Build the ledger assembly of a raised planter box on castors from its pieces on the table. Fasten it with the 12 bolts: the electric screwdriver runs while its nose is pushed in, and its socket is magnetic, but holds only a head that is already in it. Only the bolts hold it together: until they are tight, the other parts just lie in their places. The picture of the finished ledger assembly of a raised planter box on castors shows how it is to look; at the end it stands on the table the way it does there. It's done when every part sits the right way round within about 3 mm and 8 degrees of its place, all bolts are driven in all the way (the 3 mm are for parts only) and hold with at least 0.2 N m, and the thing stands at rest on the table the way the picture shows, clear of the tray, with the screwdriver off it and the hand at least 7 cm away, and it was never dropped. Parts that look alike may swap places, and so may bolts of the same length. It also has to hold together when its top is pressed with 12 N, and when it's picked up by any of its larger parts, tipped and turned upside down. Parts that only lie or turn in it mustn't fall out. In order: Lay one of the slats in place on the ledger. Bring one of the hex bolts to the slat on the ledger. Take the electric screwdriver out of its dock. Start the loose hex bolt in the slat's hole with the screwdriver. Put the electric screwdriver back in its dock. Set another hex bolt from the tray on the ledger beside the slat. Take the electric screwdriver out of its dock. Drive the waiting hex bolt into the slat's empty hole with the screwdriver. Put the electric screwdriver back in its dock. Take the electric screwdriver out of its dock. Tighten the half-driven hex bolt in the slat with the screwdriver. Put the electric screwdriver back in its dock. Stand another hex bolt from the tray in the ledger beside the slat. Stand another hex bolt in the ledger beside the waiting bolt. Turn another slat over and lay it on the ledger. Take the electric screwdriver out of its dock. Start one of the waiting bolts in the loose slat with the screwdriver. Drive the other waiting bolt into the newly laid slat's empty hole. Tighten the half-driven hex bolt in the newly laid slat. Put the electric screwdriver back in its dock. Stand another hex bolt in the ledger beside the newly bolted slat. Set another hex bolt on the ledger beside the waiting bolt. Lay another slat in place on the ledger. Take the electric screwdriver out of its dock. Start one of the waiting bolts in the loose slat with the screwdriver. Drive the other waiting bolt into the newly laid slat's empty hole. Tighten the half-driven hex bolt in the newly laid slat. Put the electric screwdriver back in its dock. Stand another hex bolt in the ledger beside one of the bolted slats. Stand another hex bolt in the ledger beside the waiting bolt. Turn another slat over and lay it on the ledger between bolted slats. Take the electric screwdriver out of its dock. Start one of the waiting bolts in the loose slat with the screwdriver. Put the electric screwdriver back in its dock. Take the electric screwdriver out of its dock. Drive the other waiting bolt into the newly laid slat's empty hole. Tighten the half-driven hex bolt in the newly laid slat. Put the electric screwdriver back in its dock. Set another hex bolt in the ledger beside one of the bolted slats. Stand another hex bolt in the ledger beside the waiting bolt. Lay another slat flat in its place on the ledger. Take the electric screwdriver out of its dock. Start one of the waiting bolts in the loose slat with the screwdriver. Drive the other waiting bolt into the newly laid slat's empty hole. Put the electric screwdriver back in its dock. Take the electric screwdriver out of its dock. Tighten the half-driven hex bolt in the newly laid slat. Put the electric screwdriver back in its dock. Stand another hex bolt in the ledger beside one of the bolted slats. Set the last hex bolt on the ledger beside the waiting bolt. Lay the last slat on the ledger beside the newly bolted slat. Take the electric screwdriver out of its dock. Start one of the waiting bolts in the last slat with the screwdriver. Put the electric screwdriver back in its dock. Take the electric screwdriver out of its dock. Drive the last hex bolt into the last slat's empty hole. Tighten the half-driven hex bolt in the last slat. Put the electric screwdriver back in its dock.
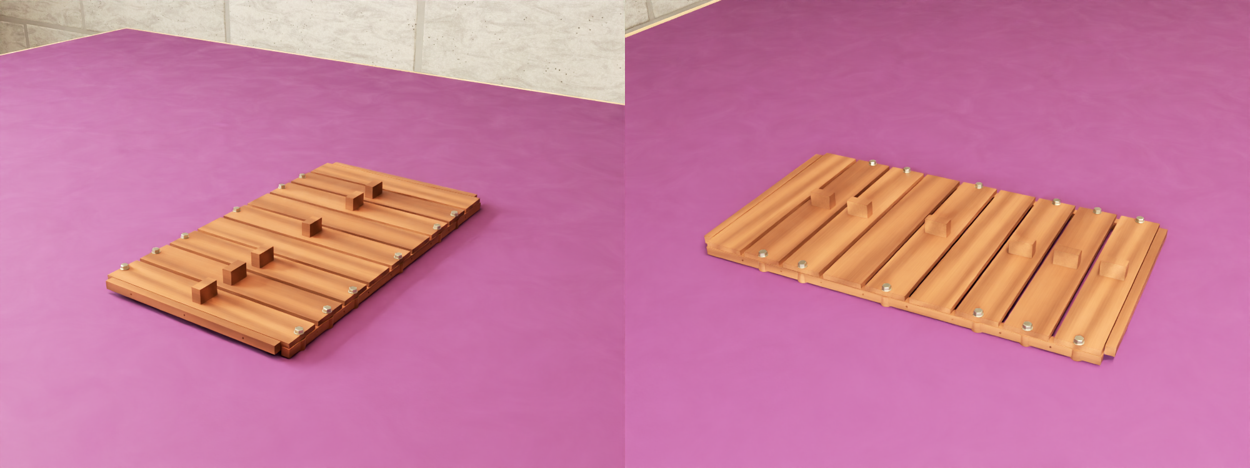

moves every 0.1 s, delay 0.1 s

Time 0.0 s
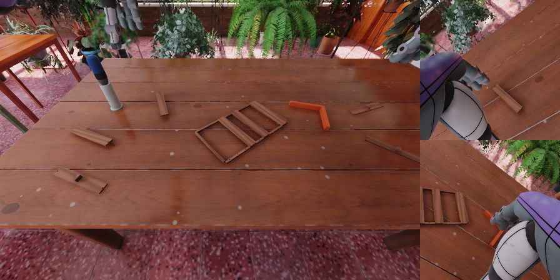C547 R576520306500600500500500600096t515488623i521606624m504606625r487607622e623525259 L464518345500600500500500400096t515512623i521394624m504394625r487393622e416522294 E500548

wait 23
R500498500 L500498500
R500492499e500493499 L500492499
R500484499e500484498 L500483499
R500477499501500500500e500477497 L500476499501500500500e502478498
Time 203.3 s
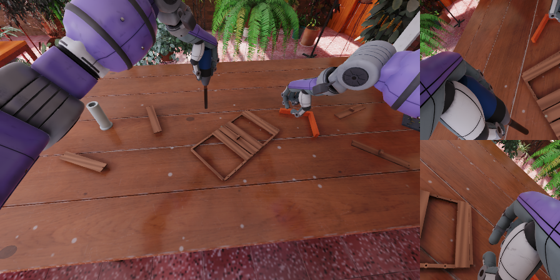C550 R567583358500600500470500596005t517533607i518561608m507544574r490540566e618526274 L496557371498600499432498427026t515475624i522433624m504436623r488434622e440533300 E495550

L452489501499485500500e469495491
L451496503499484500500
L450500503500484500500
L449501502500485500500t504474492
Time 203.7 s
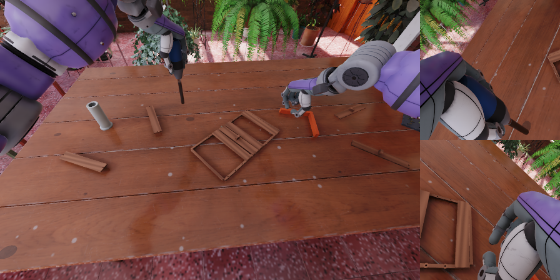C550 R567583358500600500470500596005t517533607i518561608m507544574r490540566e618526274 L476553372499600498450498413026t515475624i522433624m504436623r488434622e427532296 E495550

L449500501500484501500
L451499500499484501500
L450498501499484500500t504474491e478496487
L449498502500485500500
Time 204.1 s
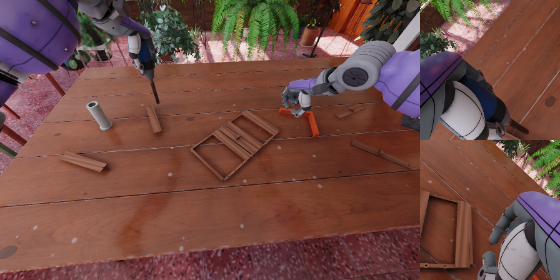C550 R567583358500600500470500596005t517533607i518561608m507544574r490540566e618526274 L457554372499600498470497405026t516475624i522433624m504436623r488434622e416533290 E495550

L448498502500484500500
L450498501500484500500
L451499501500484501500
L451499501500484501500
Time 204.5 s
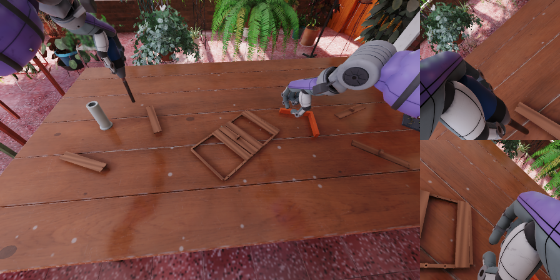C550 R567583358500600500470500596005t517533607i518561608m507544574r490540566e618526274 L432553373500600497496497400026t516475624i522433624m504436623r488434622e408532285 E495550

L451497502500484500500
L449494502500484500500m501503499
L452494502500485501500e494490496
L454495501500486501500
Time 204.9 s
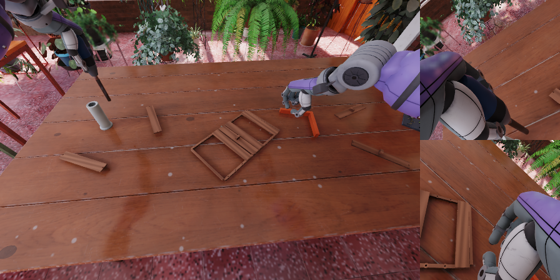C550 R567582358500600500470500596005t517533607i518561608m507544574r490540566e618526274 L411552374501600497519497402026t516475624i522433624m504436623r488434622e405530282 E495550

L463495500500488500500
L474494500501492500500
L487496500500496501500
L496498500
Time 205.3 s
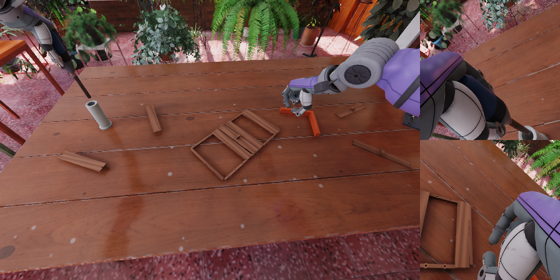C550 R567581357500600500471500596005t517533607i518561608m507544574r490540566e618525274 L396549374501600497534497406026t516475624i522433624m505436623r488434622e403526282 E495550

hold
hold
hold
L500500500
L500502500
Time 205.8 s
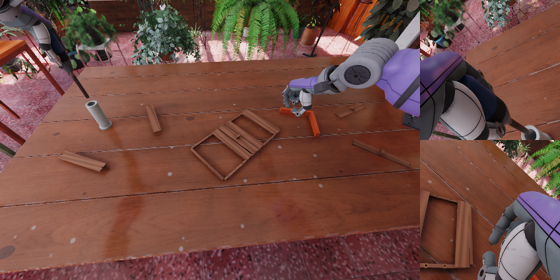C550 R567582357500600500471500596005t517533607i518561608m507544574r490540566e618525274 L396549374501600497534497406026t516475624i522433624m505436623r488434622e404525282 E495550

L500503499
L500504499
L499504499
L499504500
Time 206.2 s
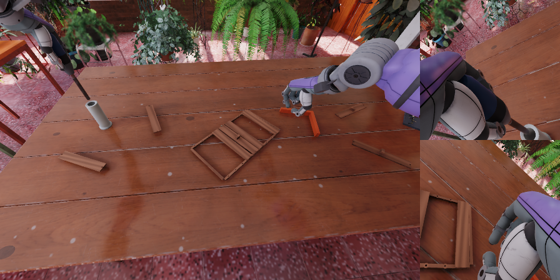C550 R567582357500600500470500596005t517533607i518561608m507544574r490540566e618525274 L396551374501600497534497406026t516475624i522433624m505436623r488434622e403526281 E495550

L500503500
L500504500
L500504499
L500504499
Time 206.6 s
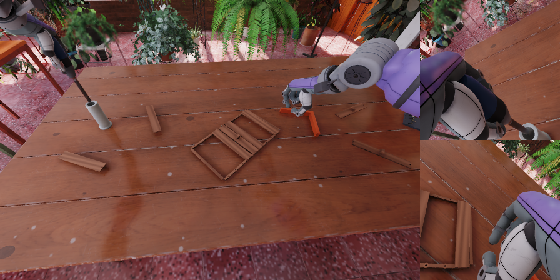C550 R567582357500600500470500596005t517533607i518561608m507544574r490540566e618525274 L396553374501600497534497406026t516475624i522433624m505436623r488434622e403527281 E495550

L500504500
L499504500
L499504499
L500503499
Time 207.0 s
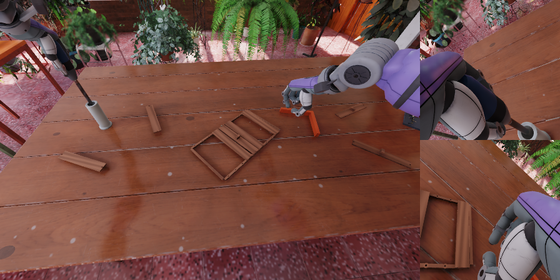C550 R567582357500600500470500596005t517533607i518561608m507544574r490540566e618525274 L396555374501600497534497406026t516475624i522433624m505436623r488434622e402529281 E495550

L500503500
L500504500
L500504500
hold
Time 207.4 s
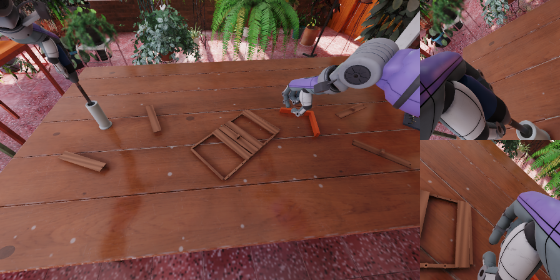C550 R567582357500600500470500596005t517533607i518561608m507544574r490540566e618525274 L395558373501600497534497406026t516475624i522433624m505436623r488434622e402530280 E495550

hold
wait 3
L500505499
L501514499
L500521500
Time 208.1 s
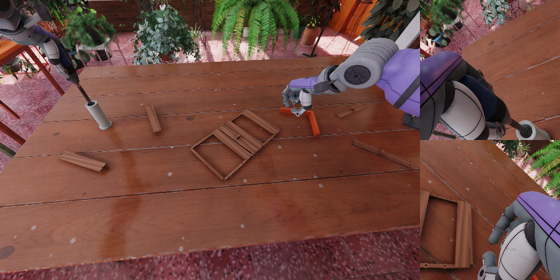C550 R567582357500600500470500596005t517533607i518561608m507544574r490540566e618525274 L395558373501600497534497406026t516475624i522433624m505436623r488434622e402531280 E495550

L500523500
L500523499
L501523499
L501521500
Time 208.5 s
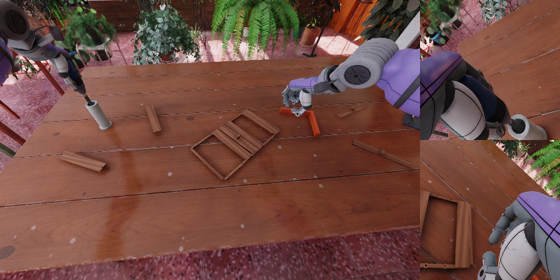C550 R567582357500600500470500596005t517533607i518561608m507544574r490540566e618525273 L395569373501600497534497406026t516475624i522433624m505436623r488434622e401535278 E495550

L500518500
L500510500501499500500
hold
hold
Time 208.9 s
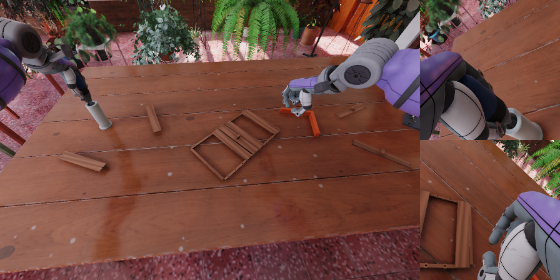C550 R567582357500600500470500596005t517533607i518561608m507544574r490540566e618525273 L396577373501600497535497406026t516475624i522433624m505436623r488434622e401539277 E495550

hold
hold
L500500500
L500502500499501499500
L500504500
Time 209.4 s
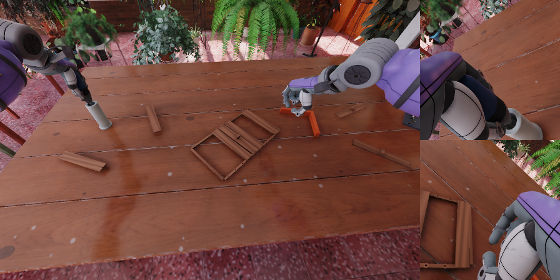C550 R567582357500600500470500596005t517533607i518561608m507544574r490540566e618525274 L396577373501600498535498406026t516475624i522433624m505436623r488434622e401539277 E495550

L500504500
L500504500t503475492
L500504500
L500504500
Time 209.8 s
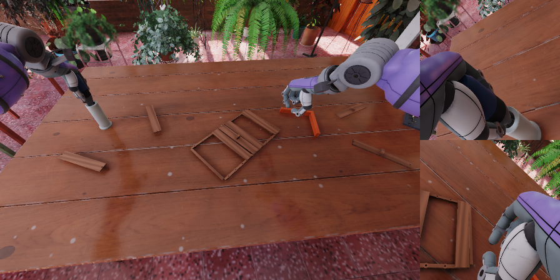C550 R567582357500600500470500596005t517533607i518561608m507544574r490540566e618525274 L395579373502600497534496406026t516475624i522433624m505436623r488434622e402540278 E495550

L500505499
L500505499
L499497500
hold
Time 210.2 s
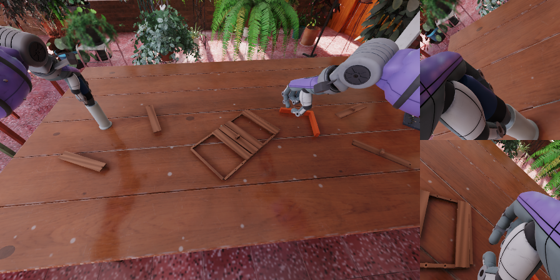C550 R567582357500600500470500596005t517533607i518561608m507544574r490540566e618525274 L396581373502600497534496406026t517475624i522433624m505436623r488434622e401541277 E495550

Lt502474492
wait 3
L500500500t501481495i499513496m500502499
L500501500500500501500t500495499i499504499m500501500
Lt500501500i500499500m500499500r500499500
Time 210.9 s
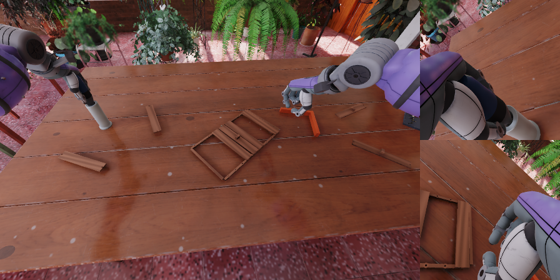C550 R567582357500600500470500596005t517533607i518561608m507544574r490540566e618525274 L396580373502600497534496406026t516475624i522433624m505436623r488434622e402541277 E495550

Lt500501500i500498500m500498500r500498500
Lt500501500i500498500m500498500r500497500
Lt500501500i500498500m500497500r500497500
Lt500505499i500494500m500493500r500492500
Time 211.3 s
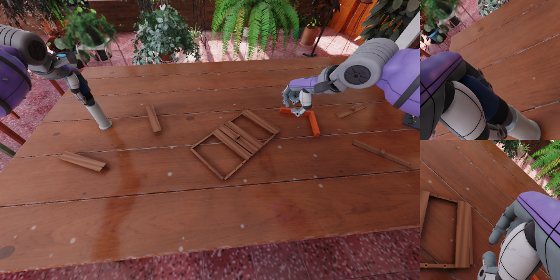C550 R567582357500600500470500596005t517533607i518561608m507544574r490540566e618525274 L396580373501600497534497406032t516479625i522430625m504434623r488433622e402541277 E495550

Lt499509499i500489500m500489501r500489500
L500500500t499507500i500492501
Lt499503500i499497500m500494501
Li499501500
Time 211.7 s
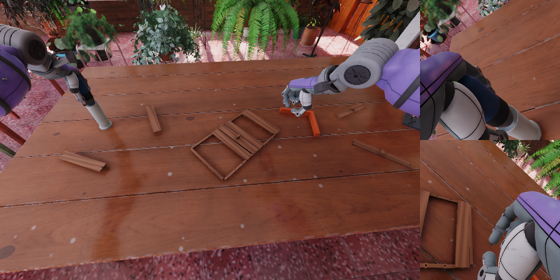C550 R567582357500600500470500596005t517533607i518561608m507544574r490540566e618525274 L395580373501600497534497406049t516486624i522420625m504424624r488422622e402541278 E495550

Lt500499500
Lt500502500i500497500m500496500r500497500
Lt500503500i500496500m500495500r500496500
Lr500496500
hold
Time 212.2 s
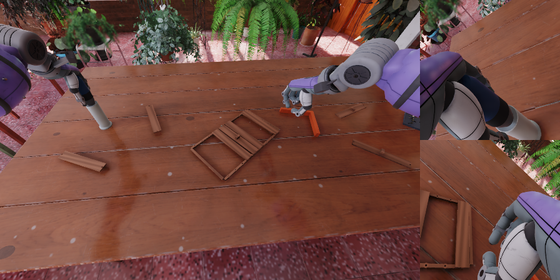C550 R567582357500600500470500596005t517533607i518561608m507544574r490540566e618525274 L395580373501600497534497406054t515488624i521419625m504419625r488418622e402541278 E495550

L500498500
L500490500
L500479500
L500470500
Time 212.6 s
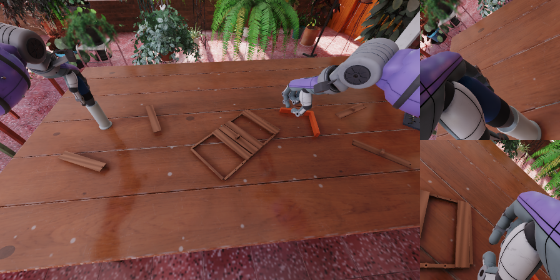C550 R567582357500600500470500596005t517533607i518561608m507544574r490540566e618525274 L395578373501600497534497406057t515489624i521417625m504417625r488416622e402540278 E495550

L501462500
L501461500
L501462501
L500469500
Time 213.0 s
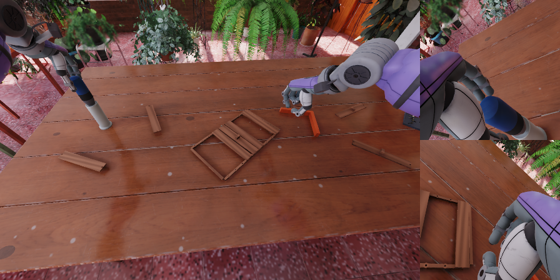C550 R567582357500600500470500596005t517533607i518561608m507544574r490540566e618525274 L396564373501600497534497406057t515489624i521417625m504417625r488416622e402534279 E495550

L499479500
L499489500
hold
hold
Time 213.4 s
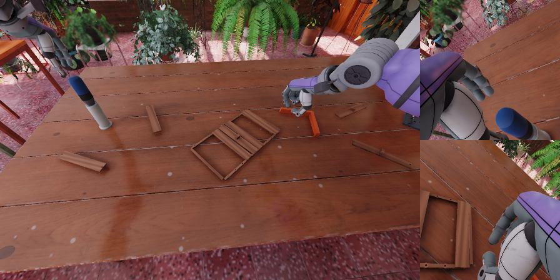C550 R567582357500600500471500596005t517533607i518561608m507544574r490540566e618525274 L396554373501600497534497406057t515489624i521417625m504417625r488416622e403529281 E495550

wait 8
Lm500500501
Lt500504501i499496501m500506499r500502500
Lt500511501i498488501m500525487r500517494
Lt500517500i496482499m501535469r501535477
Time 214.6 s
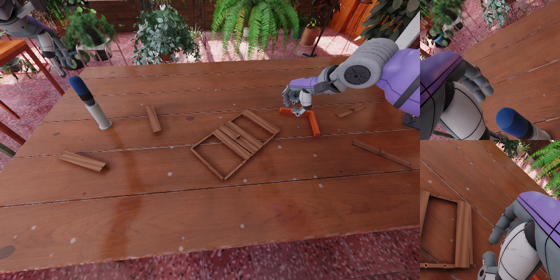C550 R567582357500600500470500596005t517533607i518561608m507544574r490540566e618525274 L396554373501600497534497406059t515492624i520414626m504421624r488418622e403529281 E495550

Lt500518499i495483498m502529460r502540455
Lt500513498m502515468r502524453
hold
Li500499500m500502493
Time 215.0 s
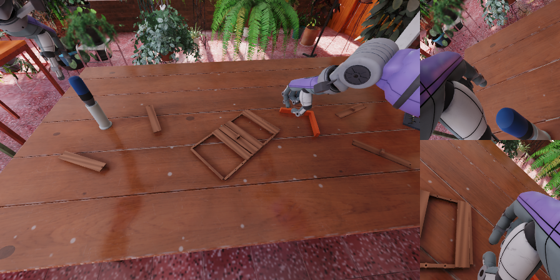C550 R567582357500600500470500596005t517533607i518561608m507544574r490540566e618525274 L396554373501600497534497406071t515512623i515395624m506456581r490460573e403529281 E495550

Lm500500494r500500497
hold
L501500500t500498501i500501501
L505503495501503500500t500493502i500506502
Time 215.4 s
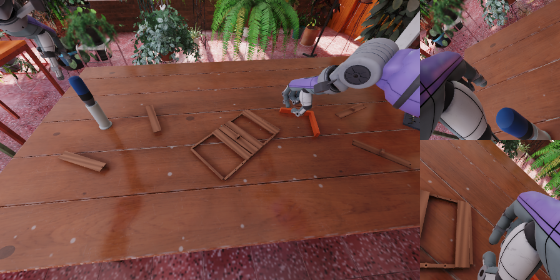C550 R567582357500600500470500596005t517533607i518561608m507544574r490540566e618525274 L396554373501600497534497406072t515513623i515395624m506456575r490460567e403529281 E495550

L511508489501507500500t500488501i500511501
L517513483501512500500t500487501i499514499
L523517478501516499500t500490500i499511496e481514476
L526520475501518499500i500510489
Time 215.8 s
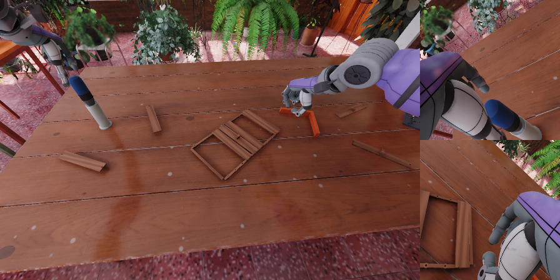C550 R567582357500600500470500596005t517533607i518561608m507544574r490540566e618525274 L400557369500600498525498403055t515502625i515407625m506456574r490460566e399533277 E495550

L526520474502518499500t500498497i501512484
L527520475502519498500t500495493i501510487
L526519479501519498500t501489485i501510493
L525520482501519499500t501489484i502509498
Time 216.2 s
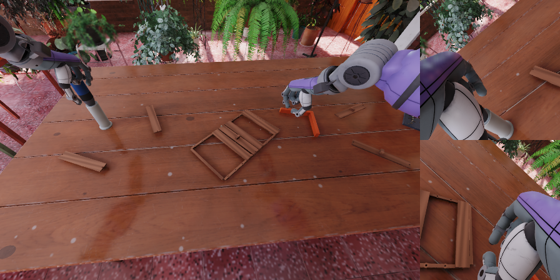C550 R567582357500600500470500596005t517533607i518561608m507544574r490540566e618525274 L413567358501600501495501400038t515493621i516424608m506456574r490460566e391539265 E495550

L523520485501518499500t501490489i502512500
L522520488501519498500t500490495i501510500
L520520493501518498500t501490498i500505500
L519520497502518499500t501490499i500503500
